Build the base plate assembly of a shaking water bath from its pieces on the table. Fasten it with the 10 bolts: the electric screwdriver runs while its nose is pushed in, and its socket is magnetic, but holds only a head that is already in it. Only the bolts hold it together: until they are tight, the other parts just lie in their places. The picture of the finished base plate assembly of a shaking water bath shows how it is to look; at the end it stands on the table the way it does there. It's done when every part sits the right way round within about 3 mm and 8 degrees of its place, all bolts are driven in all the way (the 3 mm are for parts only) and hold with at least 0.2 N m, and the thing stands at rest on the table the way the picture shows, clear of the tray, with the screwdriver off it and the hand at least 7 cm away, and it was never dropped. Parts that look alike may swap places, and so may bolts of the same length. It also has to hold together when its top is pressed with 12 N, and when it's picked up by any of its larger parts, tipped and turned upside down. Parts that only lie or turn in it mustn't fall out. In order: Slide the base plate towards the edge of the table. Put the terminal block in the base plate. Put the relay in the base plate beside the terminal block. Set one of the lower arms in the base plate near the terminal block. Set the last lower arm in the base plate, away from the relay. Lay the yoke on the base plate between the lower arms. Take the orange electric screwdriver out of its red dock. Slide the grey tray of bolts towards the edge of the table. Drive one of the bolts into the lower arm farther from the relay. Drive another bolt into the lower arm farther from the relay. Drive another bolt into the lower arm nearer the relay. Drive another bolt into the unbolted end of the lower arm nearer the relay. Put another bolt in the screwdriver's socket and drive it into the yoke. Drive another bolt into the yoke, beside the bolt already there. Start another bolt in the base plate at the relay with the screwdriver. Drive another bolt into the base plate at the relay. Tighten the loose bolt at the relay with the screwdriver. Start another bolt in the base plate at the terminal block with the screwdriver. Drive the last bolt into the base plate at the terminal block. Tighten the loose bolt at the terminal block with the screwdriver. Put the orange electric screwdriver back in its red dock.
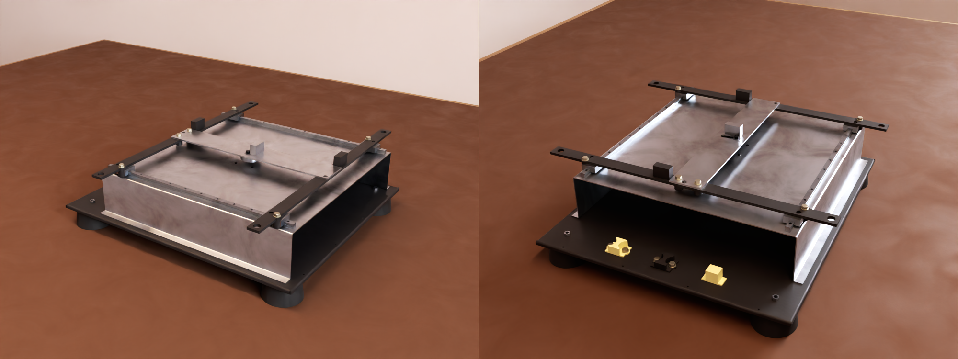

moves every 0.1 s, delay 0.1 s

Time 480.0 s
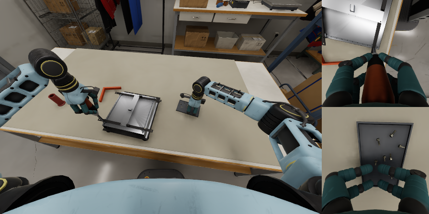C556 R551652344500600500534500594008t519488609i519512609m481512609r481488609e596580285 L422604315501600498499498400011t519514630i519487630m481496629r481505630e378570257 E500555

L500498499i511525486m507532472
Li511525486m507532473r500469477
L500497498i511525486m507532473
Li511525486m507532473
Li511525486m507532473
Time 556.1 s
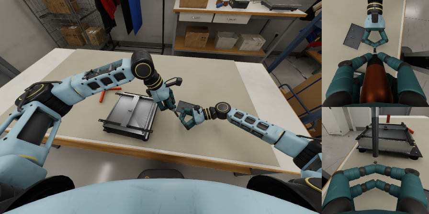C556 R525637317409542501501500600000t519496608i519504608m481506609r481494610e614587256 L510602318543590498498498400009t521512629i519487630m481496629r481506630e415568296 E500555

R497494499
hold
R498497500
R498497500
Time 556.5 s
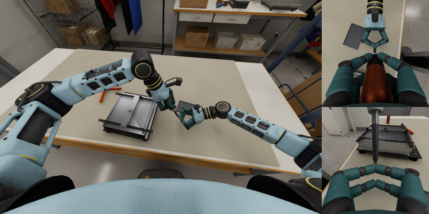C556 R524635317409542501501500600000t519496608i519504608m481506609r481494610e614587256 L510602318543590498498498400009t521512629i519487630m481496629r481506630e415568296 E500555

R498497500
R497496499
hold
R498497498i500497497
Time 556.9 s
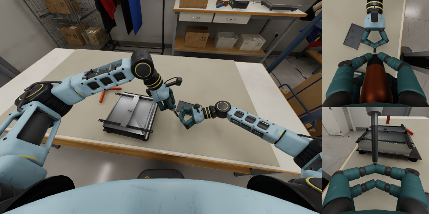C556 R524635318409542501501500600000t519495608i519504608m481506609r481494610e614587257 L510602318543590498498498400009t521512629i519487630m481496629r481506630e415568296 E500555

hold
R499498500
hold
R498498499t500502499m500494497r500506496
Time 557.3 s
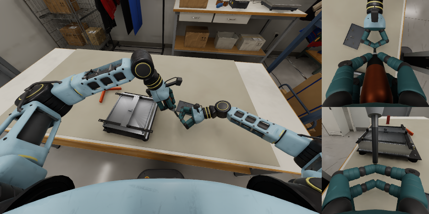C556 R524634318409542501501500600000t519495608i519504608m481506609r481494610e614587257 L510602318543590498498498400009t521512629i519487630m481496629r481506630e415568296 E500555

Rt500503498i500495496m500494495r500507495
R498498499m500493495
Ri500494495
R498498499
R497498499
hold
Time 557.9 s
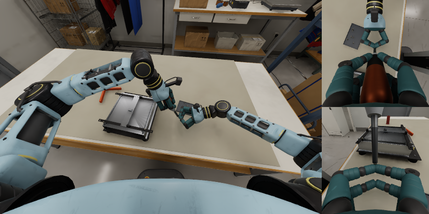C556 R523634318409542501501500600000t519495608i519504608m481506609r481494610e614587257 L510601318543590498498499400009t521512629i519487630m481496629r481506630e415568296 E500555

R497498499
hold
hold
R498498499
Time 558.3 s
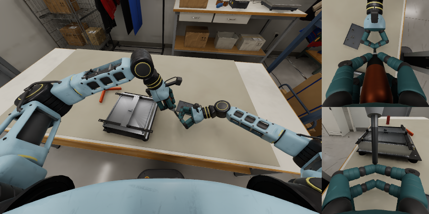C556 R523634318409542501501500600000t519495608i519504608m481506609r481494610e614587257 L510601318543590498498498400009t521512629i519487630m481496629r481506630e415568296 E500555

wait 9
R498498499
R497497500
R496496500
hold
R497496499
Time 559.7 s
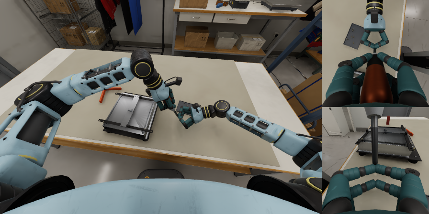C556 R522634318409542501501500600000t519495608i519504608m481506609r481494610e614587257 L510601318543590498498499400009t521512629i519487630m481496629r481506630e415568296 E500555

R497498499
Ri500495496 L500501498500500499500
R499501498
R500501498 L501501498
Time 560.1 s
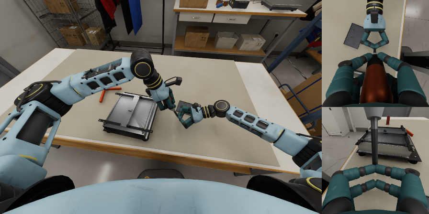C556 R522633318409542501501500600000t519495608i519504608m481506609r481494610e614587257 L510601318543590498498499400009t521512629i519487630m481496629r481506630e415568296 E500555

hold
R500500499
L500500499
hold
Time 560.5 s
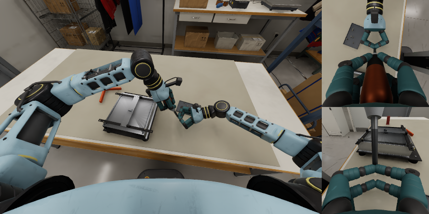C556 R522634318409542501501500600000t519495608i519504608m481506609r481494610e614587257 L510602318543590498498499400009t521512629i519487630m481496629r481506630e415568296 E500555

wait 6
Rt500502499i500497497m500496497r500504497
R500499499t500501500i500499500m500499500r500501500
R501499499t500498500i500502500m500502500r500498500
R502500499t500496500i500504500m500504500r500496500
Rt500491500i500509500m500507499r500492499
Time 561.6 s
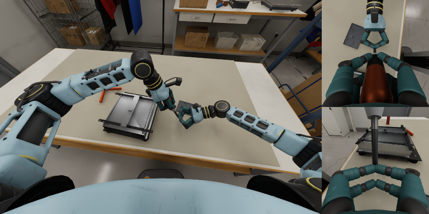C556 R523634318409542501501500600000t519495609i519505608m481507610r481493610e614587257 L510602318543590498498499400009t521512629i519487630m481496629r481506630e415568296 E500555

R501501499t500489500i500511500m500507499r500492499
Rt500492500
R501503499t500497501i500504501m500503500 L499498499
R502505499t500501501r500499500
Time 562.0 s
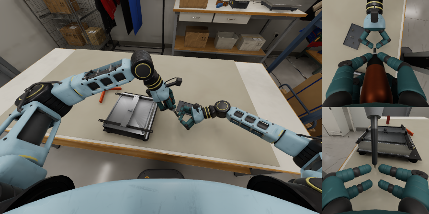C556 R523634318409542501501500600014t519484608i519515608m481513609r481486609e614587257 L510602318543590498498498400009t521512629i519487630m481496629r481506630e415568296 E500555

R503509499
R503510498t500501500i500499500
R503510498
R503508499
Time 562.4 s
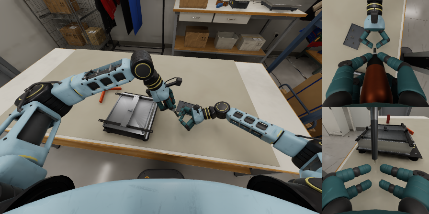C556 R524637318409542501501500600014t519485609i519516609m481515609r481485609e613588257 L510602318543590498498499400009t521512629i519487630m481496629r481506630e415568296 E500555

hold
hold
R499500499
hold
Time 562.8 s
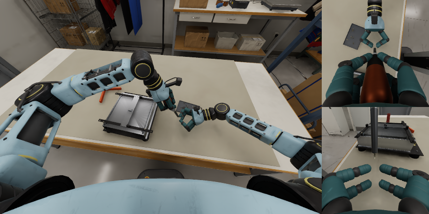C556 R525639318409542501501500600014t519485609i519515609m481515609r481485609e613589256 L510602318543590498498499400009t521512629i519487630m481496629r481506630e415568296 E500555

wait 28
Rt500501500i500499500m500499500r500501500
R501499499500500498500t500502499i500498499m500498499r500503499 L498496499
R503498499500500495500t500505496i500492495m500492495r500508495 L495493499
R507497499500500489500t500508494i500487491m500487491r500513491 L489487501500500501500
R510496498500500483500t500509494i500486490m500486490r500514490 L481483505500500502500
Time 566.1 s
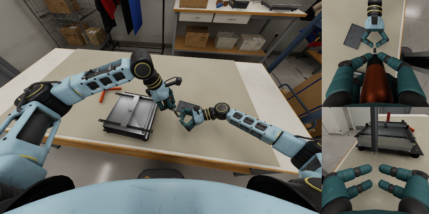C556 R526639318411545501501500600006t519488607i519511607m481510607r481489607e614587257 L509601318543590498498499400009t521512629i519487630m481496629r481506630e414568296 E500555

R514494498500500477500t500506497i500491494m500491494r500509494 L473481511500500503500
R517494498500500471500t500496505i500507507m500507506r500494506 L466482517500500505500e486486496
R518494501500500468500t500495505i500508507e504476514 L459485522500500506500
R518495503500501466500r500494504 L453489526500500508500
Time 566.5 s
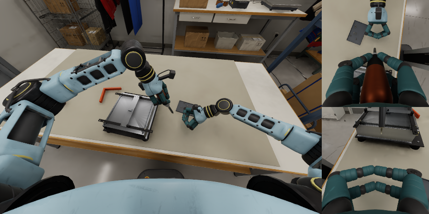C556 R530638317423564501501500600000t519492606i519505604m481506604r481494605e617581258 L502595321540591498498499400009t521512629i519487630m481496629r481506630e411565295 E500555

R517496510500505467500m500503502 L450493528500500508500
R514500518499509468500 L450497528500500509500
R509503530498515471500 L452498527501500509500
R505507541497519473500 L453499526501500509500
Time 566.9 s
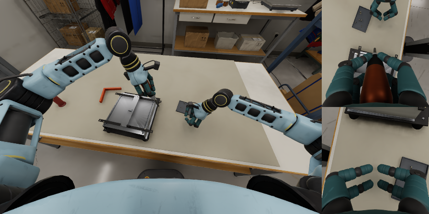C556 R537638320454589503506500600007t519488609i519512609m481512609r481488609e615576265 L485593331532595498498498400009t521512629i519487630m481496629r481506630e405561293 E500555

R502510547496523476500 L451500527501500509500
R501512550494525477500 L449500529500500509500
R500516546494524480500 L447500530500499509500
R499519539494520483500e451503536 L448499531500499509500
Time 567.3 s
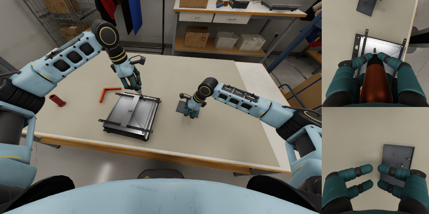C556 R540642336482598505531501595008t519488609i519512609m481512609r481488609e603578279 L469593341522598498498498400009t521512629i519487630m481496629r481506630e402559291 E500555

R500522527496514488500 L449499531501500509500e501491501
R501524516498508492500 L450499530501500509500
R501522507 L451499527501500508500
R500518502 L452499525501500508500
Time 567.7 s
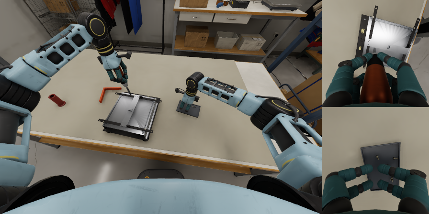C556 R541648347499600500549500587008t519488609i519512609m481512609r481488609e590579288 L451593352513599498499498400009t521512629i519487630m481496629r481506630e403556291 E500555

R500511500 L458502521501500508500
L466507516501500507500
L478510511
L488512506501500503500
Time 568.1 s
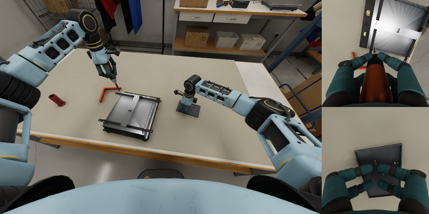C556 R541653348501600500550500587008t519488609i519512609m481512609r481488609e587581289 L436594360504600498499498400009t521512629i519487630m481496629r481506630e404554292 E500555

L495510503
L499506500
L500502499
hold
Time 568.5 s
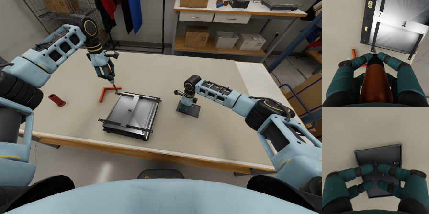C556 R541653348501600500550500587008t519488609i519512609m481512609r481488609e587581289 L432598362502600499499499400009t521512629i519487630m481496629r481506630e404555292 E500555

hold
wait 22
L502500499
L503501500
L504504500499500500500
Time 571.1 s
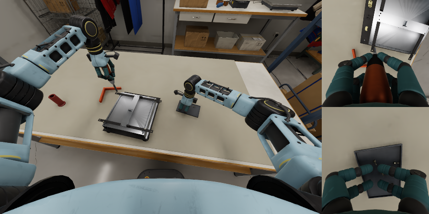C556 R541653348501600500550500587008t519488609i519512609m481512609r481488609e587581289 L432598362502600499499499400009t521512629i519487630m481496629r481506630e404555292 E500555

L505505500
L504506499
L503505499
L502503499
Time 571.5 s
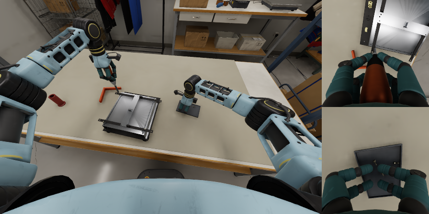C556 R541653348501600500550500587008t519488609i519512609m481512609r481488609e587581289 L434601363502600498499498400009t521512629i519487630m481496629r481506630e406556293 E500555

L501502499
L500501499
hold
L500499498
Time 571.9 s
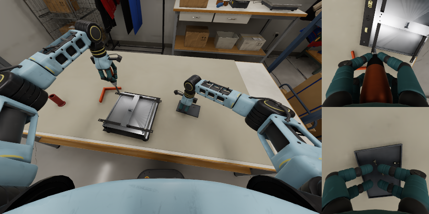C556 R541653348501600500550500587008t519488609i519512609m481512609r481488609e587581289 L434602363502600498499498400009t521512629i519487630m481496629r481506630e406557293 E500555

hold
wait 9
L501500498
L501501498
L501502498
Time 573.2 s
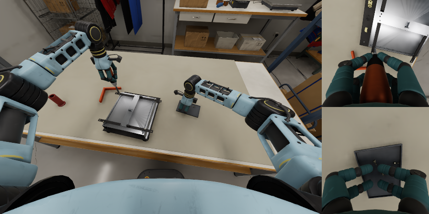C556 R541653348501600500550500587008t519488609i519512609m481512609r481488609e587581289 L434603363502600498499498400009t521512629i519487630m481496629r481506630e406557293 E500555

L500501499e503497502
L500501499
hold
hold
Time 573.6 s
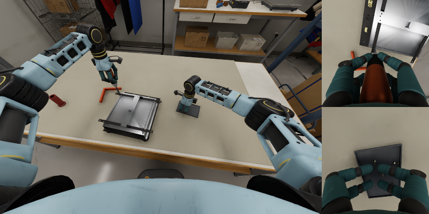C556 R541655348501600500550500587008t519488609i519512609m481512609r481488609e587582289 L434605363502600498499498400009t521512629i519487630m481496629r481506630e406558293 E500555

hold
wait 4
L501499498
hold
hold
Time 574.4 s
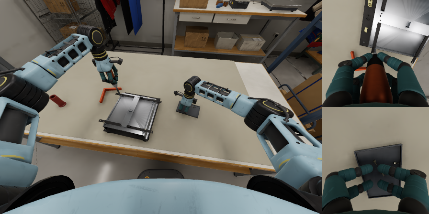C556 R541655348501600500550500587008t519488609i519512609m481512609r481488609e587582289 L434606363502600498499498400009t521512629i519487630m481496629r481506630e406558293 E500555

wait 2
L500500498
L501502498
L501504498
L501505498
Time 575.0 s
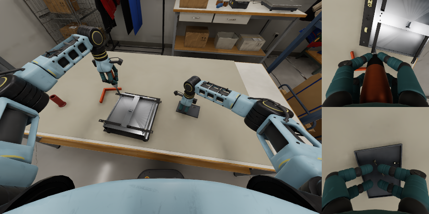C556 R541655348501600500550500587008t519488609i519512609m481512609r481488609e587582289 L434606363502600498499498400009t521512629i519487630m481496629r481506630e405559293 E500555

R500500499 L500504499
hold
hold
L500503498
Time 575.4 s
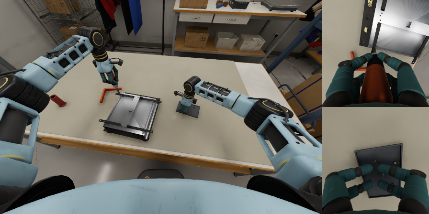C556 R541655348501600500550500587008t519488609i519512609m481512609r481488609e587582289 L434607363502600498499498400009t521512629i519487630m481496629r481506630e405559293 E500555

L501503498
hold
hold
L500503499
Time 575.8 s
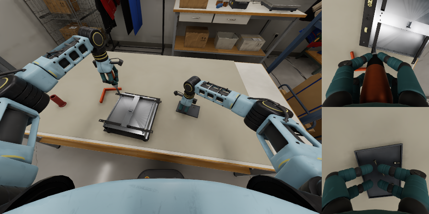C556 R541655348501600500550500587008t519488609i519512609m481512609r481488609e587582289 L434607363502600498499498400009t521512629i519487630m481496629r481506630e405559293 E500555

hold
hold
L500503498
hold
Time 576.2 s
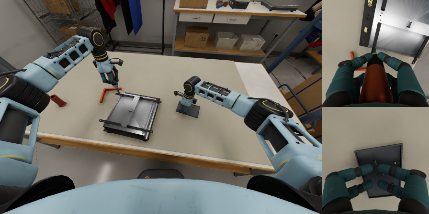C556 R541655348501600500550500587008t519488609i519512609m481512609r481488609e587582289 L434607363502600498499498400009t521512629i519487630m481496629r481506630e405559293 E500555

hold
hold
L500503499
hold
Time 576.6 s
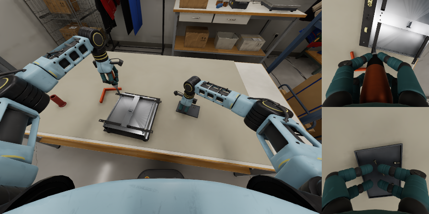C556 R541655348501600500550500587008t519488609i519512609m481512609r481488609e587582289 L434607363502600498499498400009t521512629i519487630m481496629r481506630e405559293 E500555

hold
L501503498
hold
L500504498
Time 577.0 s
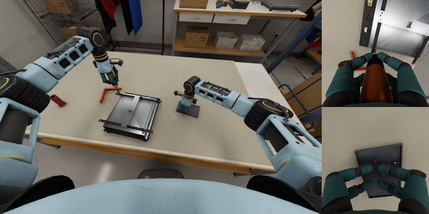C556 R541655348501600500550500587008t519488609i519512609m481512609r481488609e587582289 L434607363502600498499498400009t521512629i519487630m481496629r481506630e405559293 E500555

hold
L500503499
hold
hold
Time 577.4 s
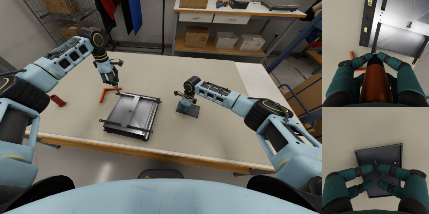C556 R541655348501600500550500587008t519488609i519512609m481512609r481488609e587582290 L434608363502600498499498400009t521512629i519487630m481496629r481506630e405559293 E500555

L500503498
hold
L500504498
hold
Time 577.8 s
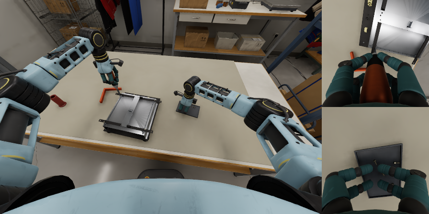C556 R541655348501600500550500587008t519488609i519512609m481512609r481488609e587582289 L434608363502600498499498400009t521512629i519487630m481496629r481506630e405559293 E500555

hold
hold
hold
Lm500527481
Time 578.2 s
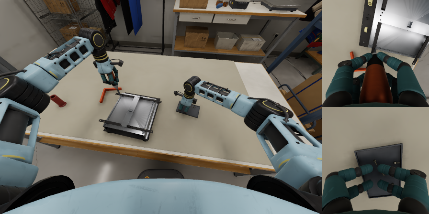C556 R541655348501600500550500587008t519488609i519512609m481512609r481488609e587582289 L434608363502600498499498400008t521511629i519487630m481497629r481507630e405560293 E500555

hold
hold
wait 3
Le524553504
hold
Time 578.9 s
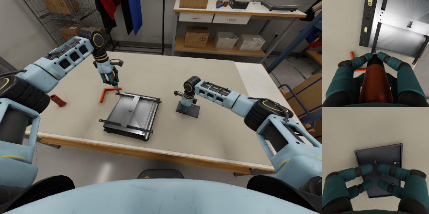C556 R541655348501600500550500587008t519488609i519512609m481512609r481488609e587582289 L434608363502600499499499400008t521511629i519487630m481497629r481507630e405560293 E500555

hold
hold
hold
hold
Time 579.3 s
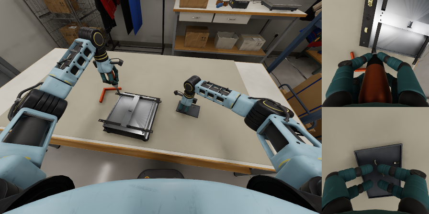C556 R541654348501600500550500587008t519488609i519512609m481512609r481488609e587581289 L434607363502600498499498400008t521510628i519486630m481497629r481507630e410572293 E500555

L500501498
L501499498
L501495498
L500492498
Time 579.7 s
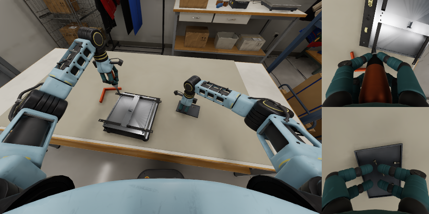C556 R541654348501600500550500587008t519488609i519512609m481512609r481488609e587581289 L434607363502600499499499400008t521511628i519486630m481497629r481507630e411572293 E500555

L500491499
L500490498
L501493498
L501496498
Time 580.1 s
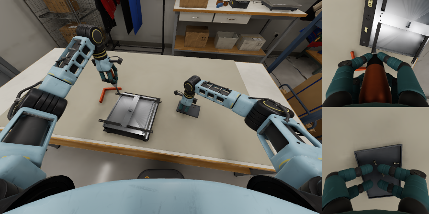C556 R541654348501600500550500587008t519488609i519512609m481512609r481488609e587581289 L434605363502600498499498400008t521511629i519487630m481497629r481506630e411571293 E500555

hold
hold
hold
hold
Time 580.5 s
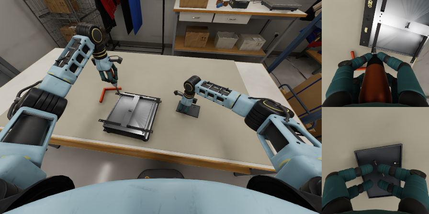C556 R541654348501600500550500587008t519488609i519512609m481512609r481488609e587581289 L434604363502600498499498400008t521511629i519487630m481497629r481506630e411571294 E500555

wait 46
R501501499500501500500 L500495498
R501504499 L501490498e501492503
R501508499 L503482496
R502511499500501499500 L506477493e496484502
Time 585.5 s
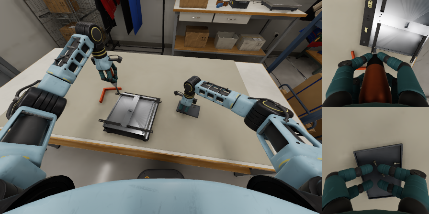C556 R541656348501600500550500586008t519488609i519512609m481512609r481488609e587582289 L434602363502600498499498400008t521511629i519487630m481497629r481506630e411569294 E500555

R502512499 L512473485e492483499
R501511499 L519473476e487483496
R500507499500500500500 L526477468e485485494
R500506498 L531486463e484485493
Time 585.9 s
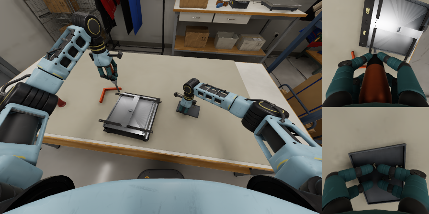C556 R541659348501600500551499586007t519488608i519511608m481512609r481488609e585583289 L438594358501600499499499400008t521511629i519487630m481497629r481506630e408565293 E500555

R500506498 L535493460499500500500e485484492
Rt500500501i500500501m500500501r500500501 L538496456e486481492
Rt500504501i500496501m500496501r500504501e496503501 L541496453e489478494
R501506498 L542496452e494481497
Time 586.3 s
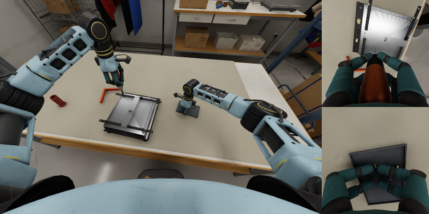C556 R541660349501600500551500586004t519490608i519510608m481510608r481489608e585584290 L452593342501600499499499400008t521511629i519487630m481497629r481506630e401559290 E500555

Rt500504501m500496501r500504501 L539496456
R502505499t500503502i500497502m500496502r500504502 L534496462
R502504499t500501501i500499501m500499501r500502501 L526497470
Rt500501500i500498499m500498499r500502499 L518498478
